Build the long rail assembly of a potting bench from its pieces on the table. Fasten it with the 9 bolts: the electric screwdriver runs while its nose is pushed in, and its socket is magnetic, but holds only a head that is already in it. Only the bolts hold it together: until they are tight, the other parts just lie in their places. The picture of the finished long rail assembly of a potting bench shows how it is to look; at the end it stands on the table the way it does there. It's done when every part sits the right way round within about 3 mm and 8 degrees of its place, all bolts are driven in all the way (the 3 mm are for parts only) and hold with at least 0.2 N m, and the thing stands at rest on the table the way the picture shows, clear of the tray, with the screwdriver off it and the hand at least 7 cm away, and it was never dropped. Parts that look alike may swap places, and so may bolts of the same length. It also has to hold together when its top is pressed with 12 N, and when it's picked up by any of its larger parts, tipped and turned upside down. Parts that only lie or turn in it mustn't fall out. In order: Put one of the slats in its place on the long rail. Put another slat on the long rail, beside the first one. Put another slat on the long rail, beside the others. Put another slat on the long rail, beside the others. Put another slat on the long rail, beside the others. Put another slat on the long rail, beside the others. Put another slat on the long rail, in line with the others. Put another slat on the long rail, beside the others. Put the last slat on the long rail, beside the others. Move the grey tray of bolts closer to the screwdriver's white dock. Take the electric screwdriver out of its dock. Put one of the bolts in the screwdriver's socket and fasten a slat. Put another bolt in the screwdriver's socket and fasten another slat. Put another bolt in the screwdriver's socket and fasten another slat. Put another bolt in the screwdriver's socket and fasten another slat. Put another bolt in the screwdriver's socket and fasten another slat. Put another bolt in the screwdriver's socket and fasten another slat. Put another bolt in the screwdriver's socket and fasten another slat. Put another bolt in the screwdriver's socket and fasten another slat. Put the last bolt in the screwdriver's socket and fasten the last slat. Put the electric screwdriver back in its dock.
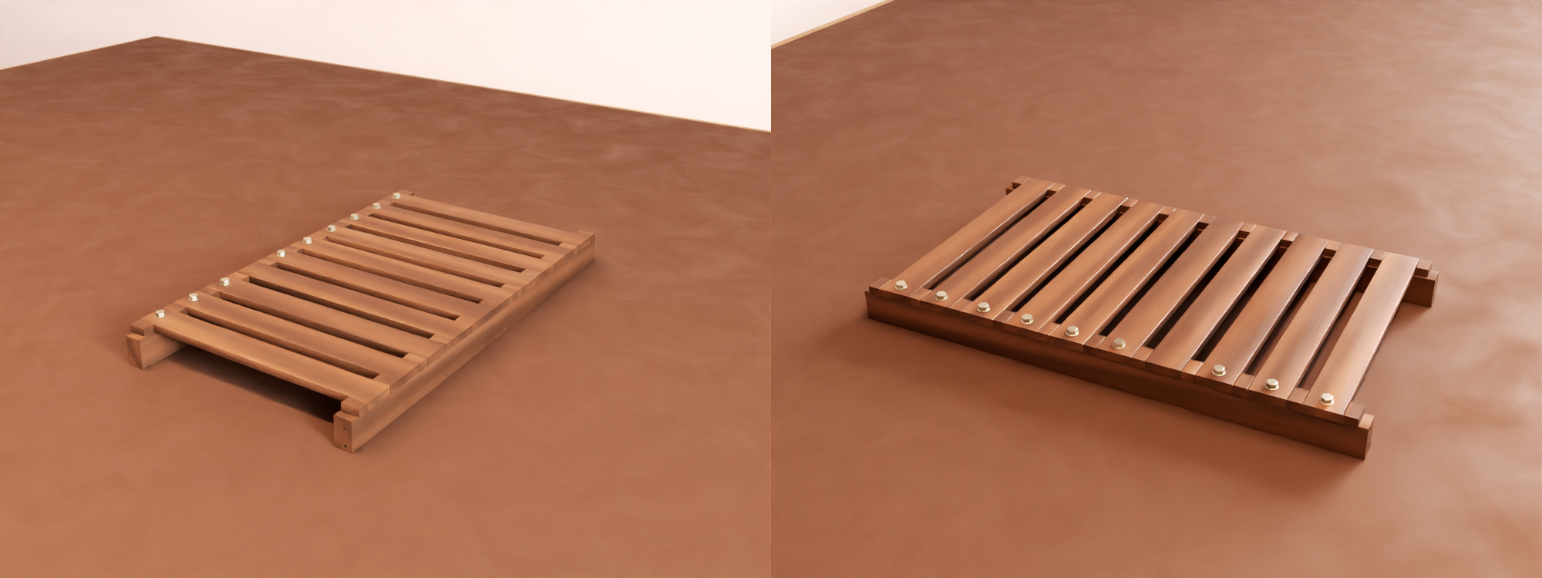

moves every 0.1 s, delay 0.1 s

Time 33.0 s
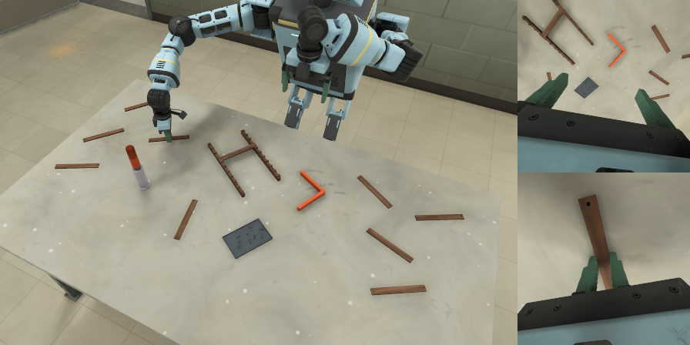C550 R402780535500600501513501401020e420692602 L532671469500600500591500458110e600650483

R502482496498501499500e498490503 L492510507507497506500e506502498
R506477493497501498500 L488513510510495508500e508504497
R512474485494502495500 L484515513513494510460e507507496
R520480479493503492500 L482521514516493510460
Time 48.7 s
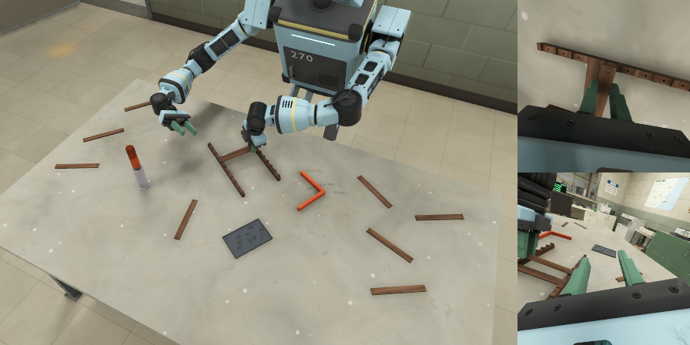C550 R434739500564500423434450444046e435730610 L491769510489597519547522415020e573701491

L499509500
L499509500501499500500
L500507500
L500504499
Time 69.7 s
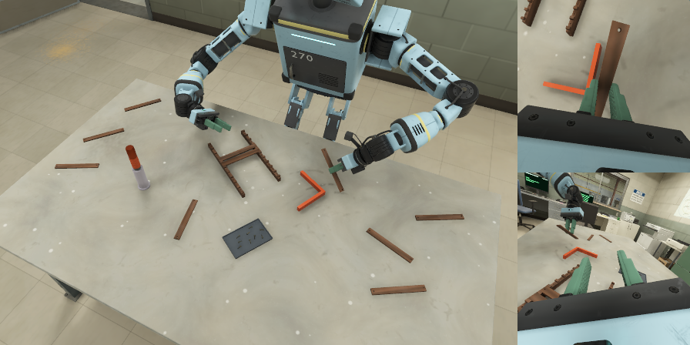C550 R470732498580500440448450431044e437732608 L565757473443578527573533560020e662691491

R531493498500494500500 L448483511511499522500
R531493498500494500500 L449483511511499522500
R533493498499494500500 L449482511511499522500e476527496
R533494497500494500500 L450482511511499522500
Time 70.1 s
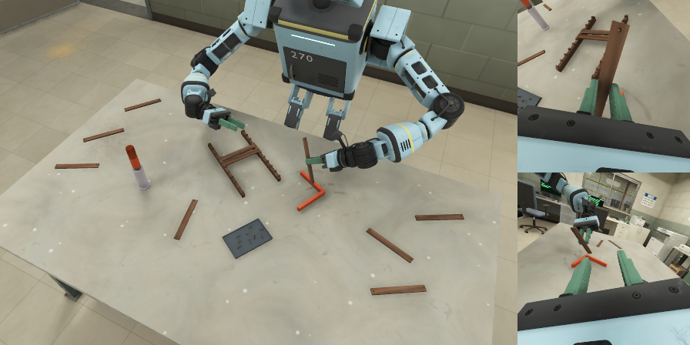C550 R486728497585500448455450426044e439733603 L539749478420546538558545568020e651704488

R532493498500494500500 L450482511510499522500
R530493498500495500500 L452484511510500521500
R527494500500495500500 L458486509509500519500
R521495500500496500500 L465488507508499515500
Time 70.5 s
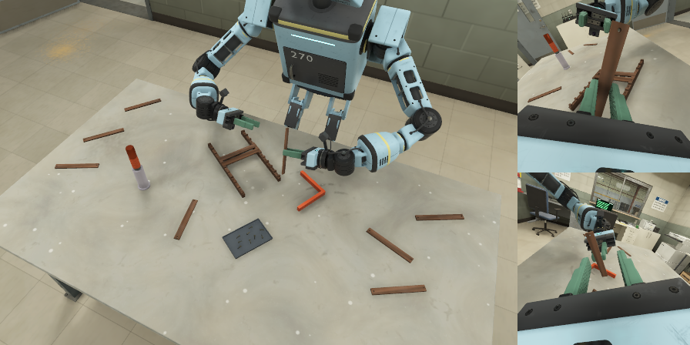C550 R498726497589500454461450423044e440734599 L520742482411517543545550574020e640715488

R515496500500497500500 L475491505506499511500
R509498500 L485494503504500507500
R505499500 L493497501
hold
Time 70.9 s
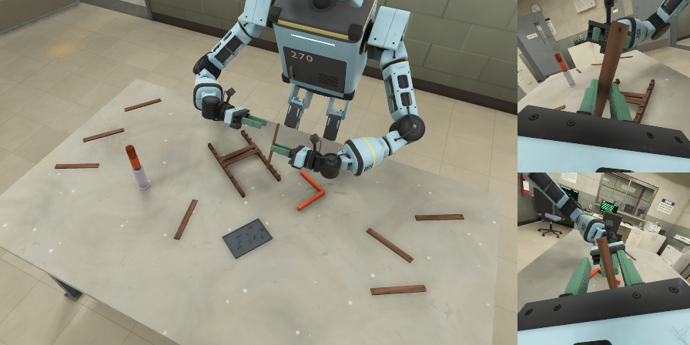C550 R504724497591500458463450422044e441734596 L511739484410500543537550578020e630726491

hold
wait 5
R500501500500500500490
R502502498
R505504495
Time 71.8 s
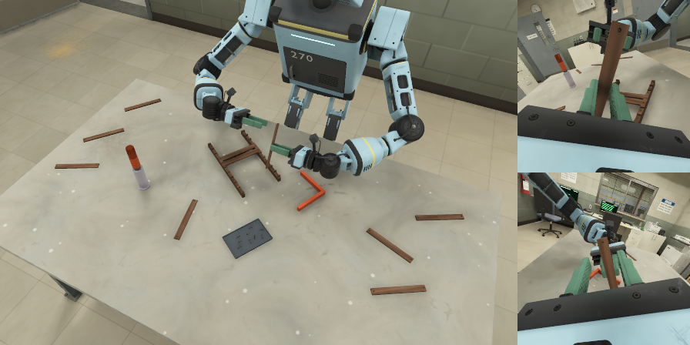C550 R504725496591500458463450422034e442735595 L511739484410500543537550578020e630725491

R509505491
R512505489
R514505488
R514505490e506501488
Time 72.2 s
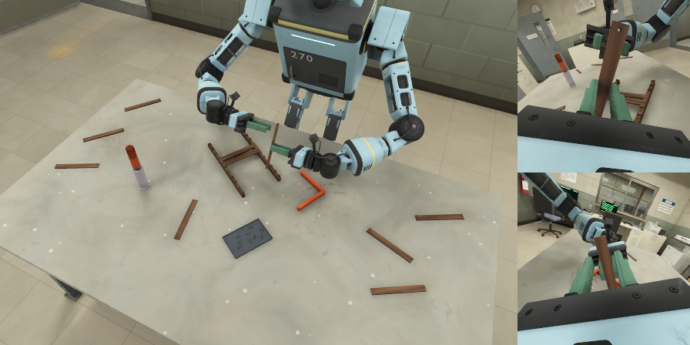C550 R509727492591500458463450422034e445736591 L511739484410500543537550578020e630725491

R513503492
R510501494500500500500
R507501497
R504501498
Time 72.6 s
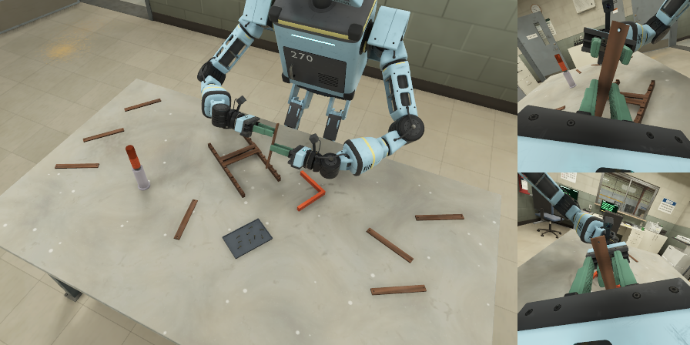C550 R514728489591500458464450421034e447737587 L511739484410500543537550578020e630725491

hold
hold
hold
R500500500500500500466
hold
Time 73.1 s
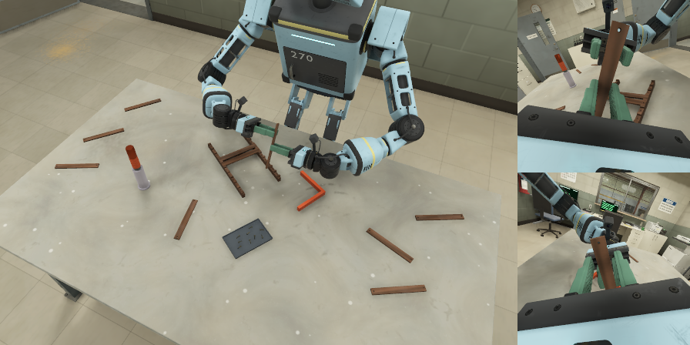C550 R514728489591500458464450421027e447737587 L511739484410500543537550578020e630725491

hold
hold
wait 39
L500500500500500500516
hold
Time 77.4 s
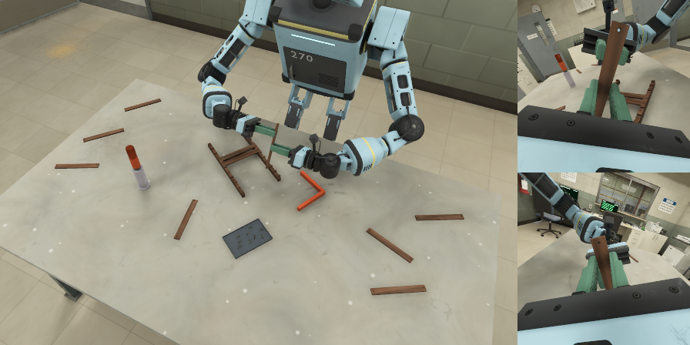C550 R514728489591500458464450421020e447737587 L511739484410500543537550578024e630725491

hold
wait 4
R499500501 L501501500
L503501499499500500510
R495500502 L507500496e506496498
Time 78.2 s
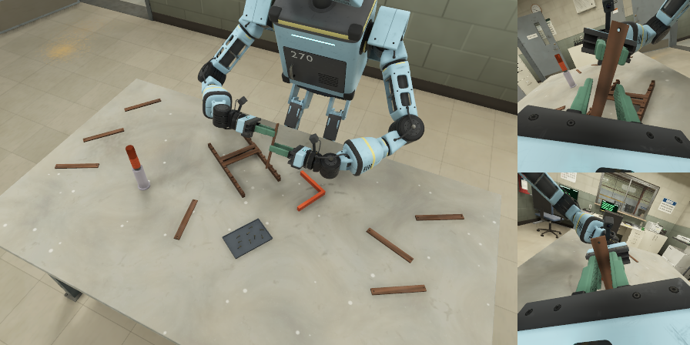C550 R514728489591500458464450421020e447737587 L511739484410500543537550578036e630725491

R492500504500500501500 L513500492
R490502506501499504500 L523502489501499497500
R490505506502499507500 L532503487501499493500
R491509506504498512500 L539506486501499489500
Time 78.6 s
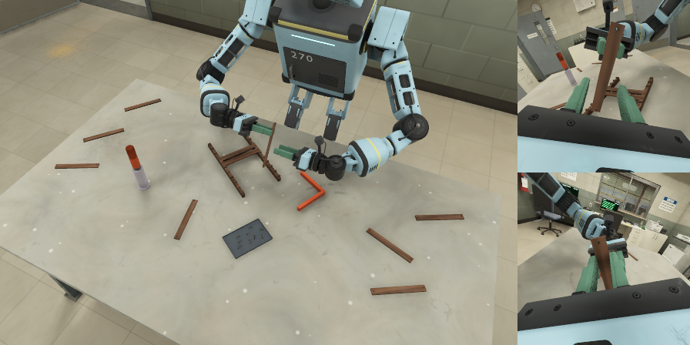C550 R510729491591504458466449421020e444735589 L519740480409503542538549579046e638722491

R494513505505497516500 L544508485502499485500
R495515505505496519500 L547509484502499482500e533468498
R496516505506496520500 L549509484502498481500
R496516505506496521500 L550509484502497481500
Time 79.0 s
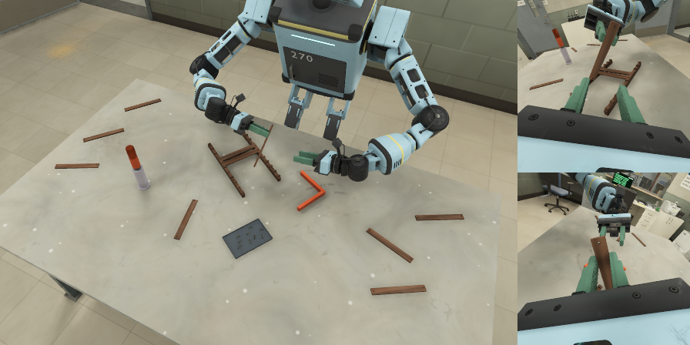C550 R508734493588529464482448416020e437725587 L538743474412523540546537581046e652709491

R496517505506496522500 L551510485502497481500
R494517504506495522500 L551510484502497480500e524473505
R494516505507495521500e495478483 L551511483502496480500
R494516505507495521500 L551510482501495481500
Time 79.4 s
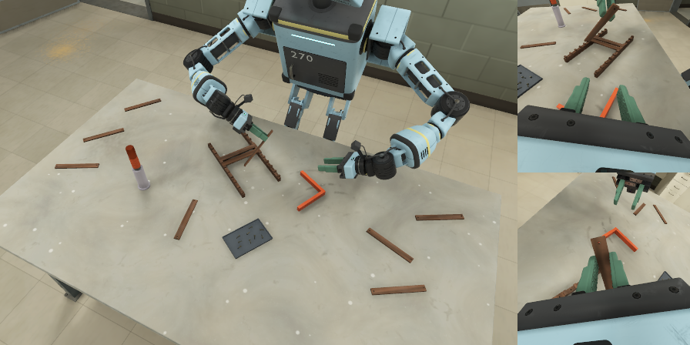C550 R505742495576559473504454411020e434716580 L561747467420547537550519584046e663698493

R494515506507495521500 L552509483501494481500
R494516506507494520500 L552509484500493481500
R494514505507494520500 L552509484500493481500
R494514505508494521500 L551509484500493481500
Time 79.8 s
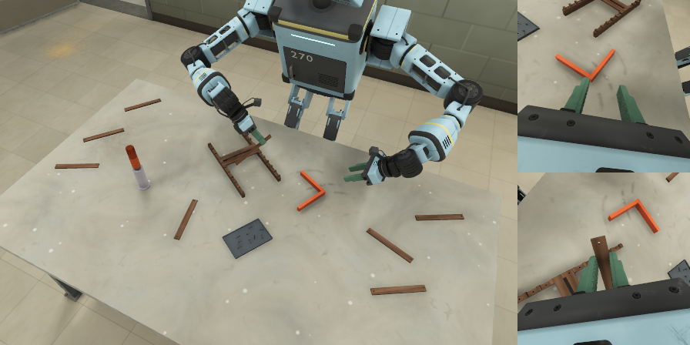C550 R503749498556582486524468408020e436709572 L584751460433568530545505589046e671691498

R493514505508494521500 L552509483499493482500
R492514506508493520500 L552508482498492482500
R492513506508493520500 L552507482498491482500e509489507
R493513506508494520500e514487477 L552508482498491482500
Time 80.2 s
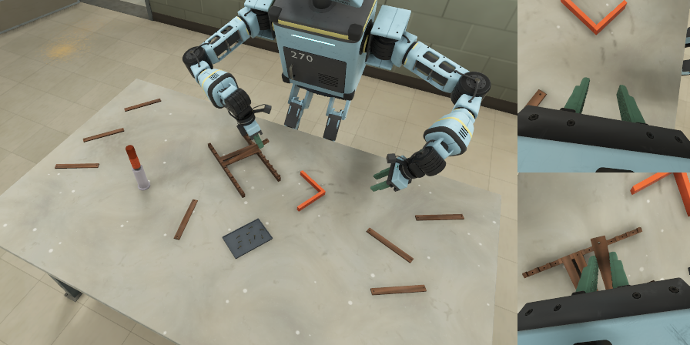C550 R499755500529596501540489409020e440705562 L606755452451584522534495594046e676687502

R493512506509494519500 L553508482497491483500
R493511505508494518500 L553508481496490483500
R494513505508494516500 L552508481496490483500
R495514504506495513500 L552506482496490483500
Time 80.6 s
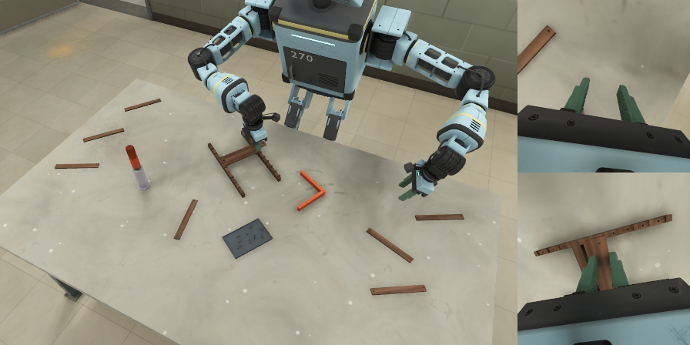C550 R496760503501599514548512413020e448701553 L630758444471595512517493598046e678685504

R497515502504497509500 L552506482495490484500
R498514501 L547505484495491485500
R500513501501499501500 L540505487495492487500
R499511501 L529503491496494491500
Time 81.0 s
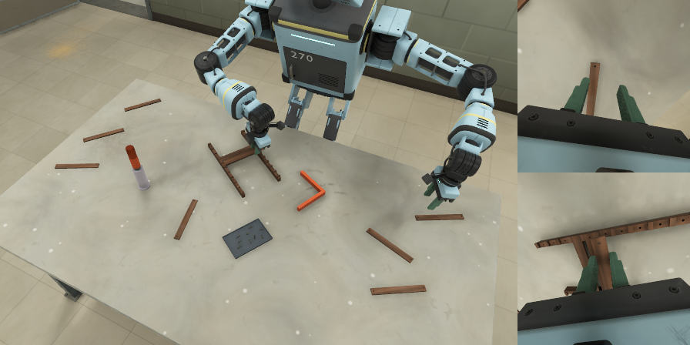C550 R495766504489598519549522416020e451703551 L651761437493600503502497600046e679685506

R500508500 L519502494498496494500
L509501497
L503500499499500499500
hold
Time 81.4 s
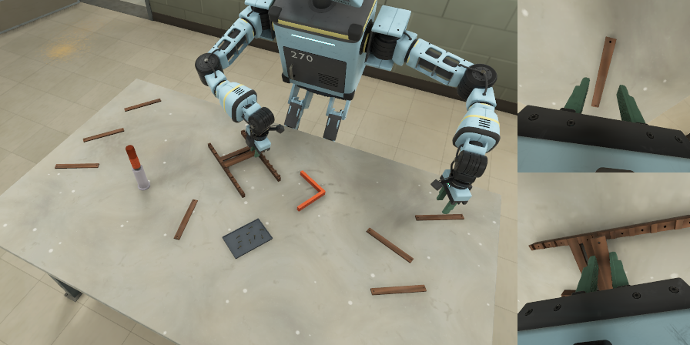C550 R495769504489597519550522416020e452704551 L658762435500600500497500600046e680685506

hold
hold
R500500500
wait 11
R500501500500500501500
R500504500501500501500
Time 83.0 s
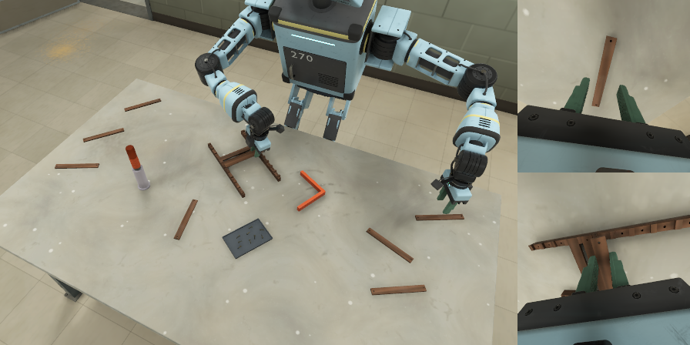C550 R495769504489598519550522416020e452704551 L658761435500600500497500600046e680685506

R500507500502500501500
R500509499
R500509499501500501500
R500507499
